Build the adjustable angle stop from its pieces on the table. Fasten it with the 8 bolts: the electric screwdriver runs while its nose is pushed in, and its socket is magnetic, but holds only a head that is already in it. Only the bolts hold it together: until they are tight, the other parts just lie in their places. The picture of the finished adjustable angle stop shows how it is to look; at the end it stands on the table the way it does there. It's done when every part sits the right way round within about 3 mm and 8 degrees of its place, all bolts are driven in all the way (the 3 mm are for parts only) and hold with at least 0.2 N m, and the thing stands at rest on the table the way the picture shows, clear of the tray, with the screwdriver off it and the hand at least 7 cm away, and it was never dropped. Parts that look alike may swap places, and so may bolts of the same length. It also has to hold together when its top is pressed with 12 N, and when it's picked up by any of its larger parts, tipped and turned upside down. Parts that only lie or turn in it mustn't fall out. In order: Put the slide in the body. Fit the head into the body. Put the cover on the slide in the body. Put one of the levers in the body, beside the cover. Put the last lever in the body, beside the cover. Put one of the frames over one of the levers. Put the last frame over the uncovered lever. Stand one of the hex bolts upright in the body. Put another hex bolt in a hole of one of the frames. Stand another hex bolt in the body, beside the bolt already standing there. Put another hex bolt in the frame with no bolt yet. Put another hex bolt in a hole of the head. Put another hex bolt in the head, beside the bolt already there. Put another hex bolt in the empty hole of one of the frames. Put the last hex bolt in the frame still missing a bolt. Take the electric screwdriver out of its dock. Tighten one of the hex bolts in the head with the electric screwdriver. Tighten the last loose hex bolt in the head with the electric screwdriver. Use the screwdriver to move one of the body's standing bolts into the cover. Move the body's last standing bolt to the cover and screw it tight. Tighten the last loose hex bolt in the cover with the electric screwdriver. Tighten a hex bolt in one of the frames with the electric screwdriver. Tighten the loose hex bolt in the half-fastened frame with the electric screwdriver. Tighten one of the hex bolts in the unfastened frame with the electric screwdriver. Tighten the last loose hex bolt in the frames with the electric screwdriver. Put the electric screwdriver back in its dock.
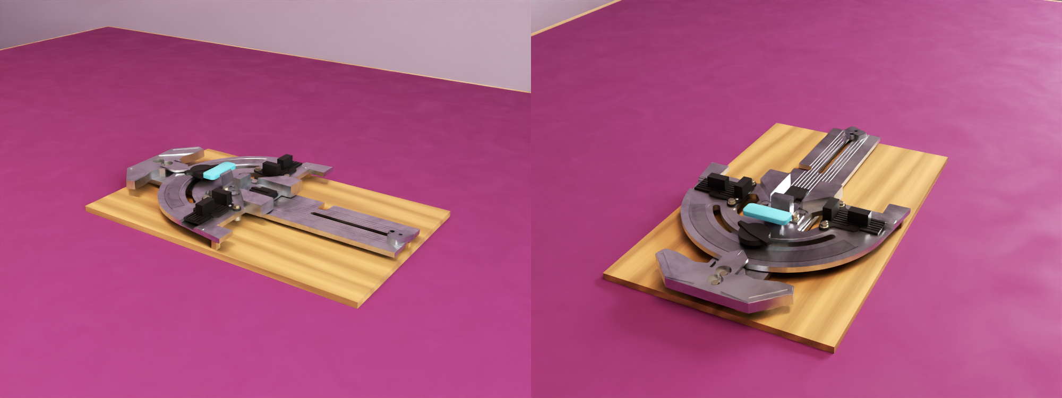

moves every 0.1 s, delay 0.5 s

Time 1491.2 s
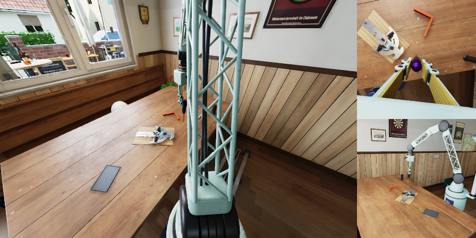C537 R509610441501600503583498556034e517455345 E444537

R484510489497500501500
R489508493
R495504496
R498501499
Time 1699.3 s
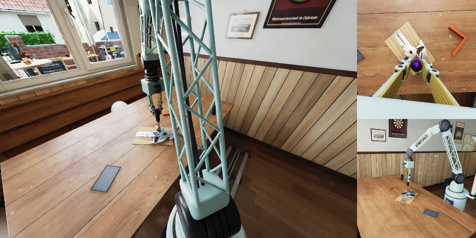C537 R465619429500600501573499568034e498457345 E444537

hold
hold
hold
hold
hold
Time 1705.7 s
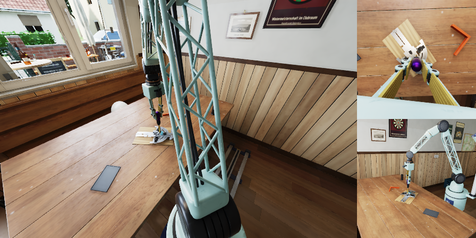C537 R465624429500600501573499568034e496459348 E444537

hold
R500504500
hold
hold
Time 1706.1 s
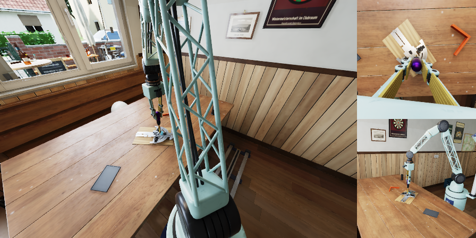C537 R465625429500600501573499568034e496459348 E444537

hold
R500504500
hold
hold
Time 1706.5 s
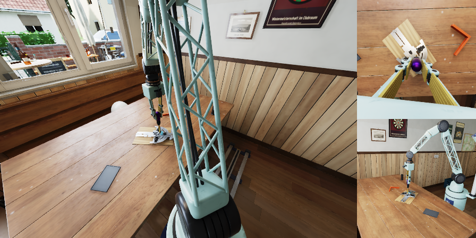C537 R465625429500600501573499568034e496459348 E444537

R500504500
hold
hold
R500504500
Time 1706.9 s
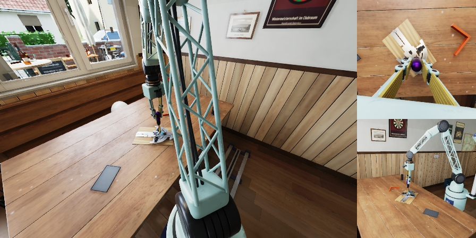C537 R465625429500600501573499568034e496459348 E444537

hold
R500504500
hold
R500504500
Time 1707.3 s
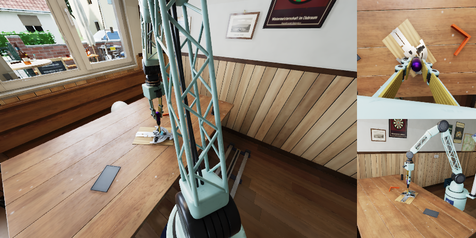C537 R465625429500600501573499568034e496459348 E444537

hold
hold
R500504500
hold
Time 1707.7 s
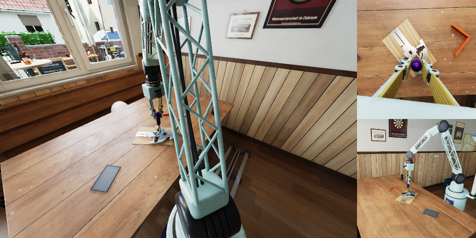C537 R465625429500600501573499568034e496459348 E444537

hold
hold
hold
hold
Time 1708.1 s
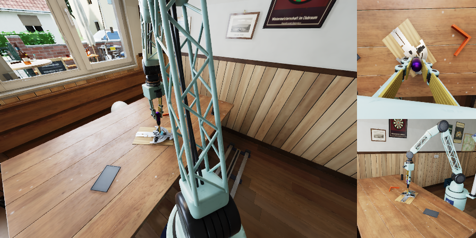C537 R465625429500600501573499568034e496459349 E444537

hold
hold
hold
hold
hold
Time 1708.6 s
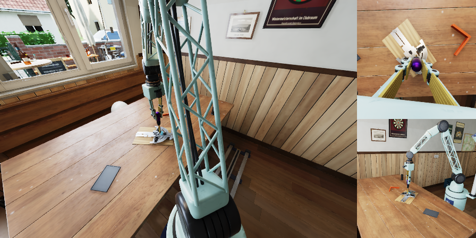C537 R465625429500600501573499568034e496459349 E444537

hold
hold
hold
hold
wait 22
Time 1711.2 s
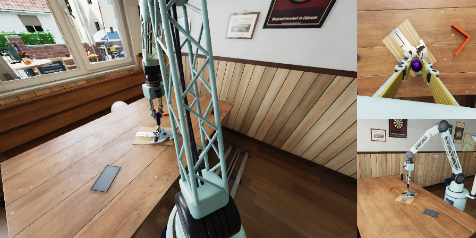C537 R465625429500600501573499568034e496459349 E444537

hold
hold
hold
hold
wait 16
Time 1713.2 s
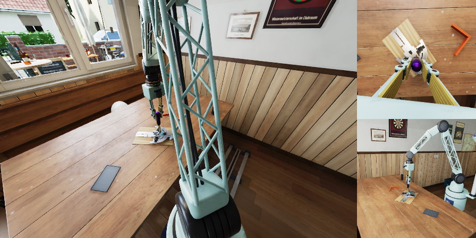C537 R465625429500600501573499568034e496459349 E444537

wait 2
R500503500
R500499500
R500492499
R500483498501500500500
R499478495
R496482488
R494494484
R495503487
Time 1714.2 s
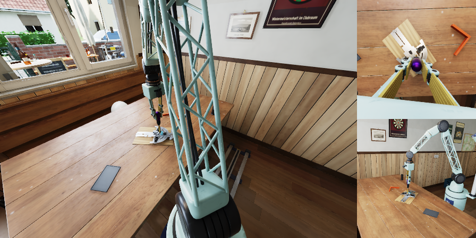C537 R465624428500600501573499568034e497458347 E444537

R497506494499500500500
R499504498
hold
hold
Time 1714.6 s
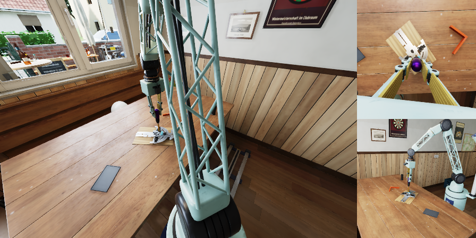C537 R463618423500600503573498568034e498455340 E444537

hold
hold
hold
hold
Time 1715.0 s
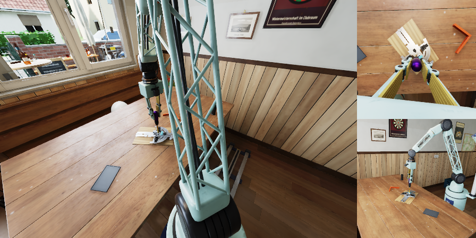C537 R463619422500600502573499568034e497455341 E444537

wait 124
R500499499
R502501497
R504503496
R505505496499500500500
R504506497
hold
R500501499500500500500
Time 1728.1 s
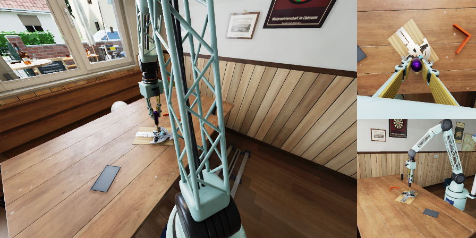C537 R463620422500600502573499568034e497455340 E444537

hold
R500499500
hold
hold
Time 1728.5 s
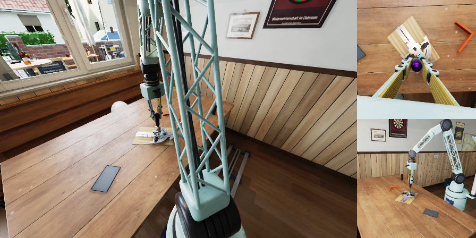C537 R465622420500600501573499568034e497455341 E444537

hold
hold
hold
hold
hold
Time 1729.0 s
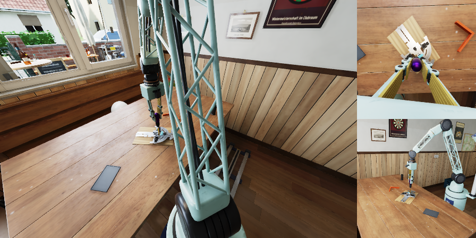C537 R465622420500600501573499568034e498455341 E444537

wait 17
R500501500
R500503500
R500504500
R500504500
R500505500
R500507500
R500506500
hold
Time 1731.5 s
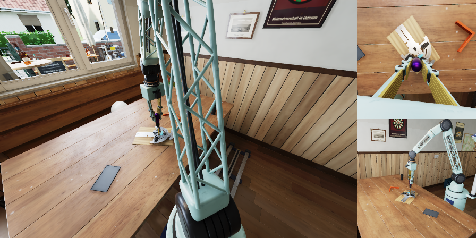C537 R465623420500600501573499568034e497456342 E444537

hold
hold
hold
R500504499
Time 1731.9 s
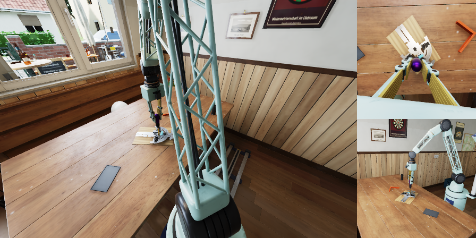C537 R465624421500600501573500568034e497456343 E444537

hold
hold
hold
hold
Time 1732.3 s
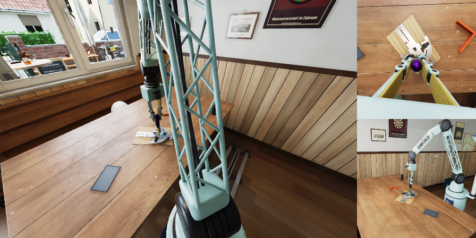C537 R465624421500600501573499568034e497456343 E444537

R500504500
hold
hold
hold
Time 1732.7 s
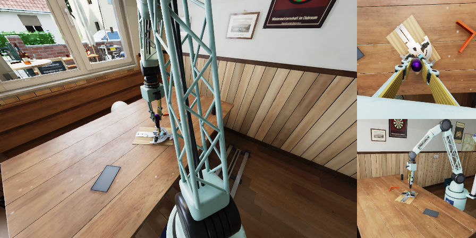C537 R465625420500600501573499568034e497456343 E444537

hold
R500504500
hold
hold
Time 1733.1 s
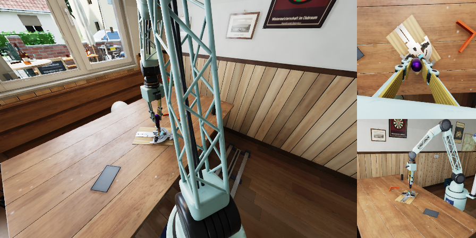C537 R465625420500600501573499568034e497456343 E444537

hold
hold
R500504500
hold
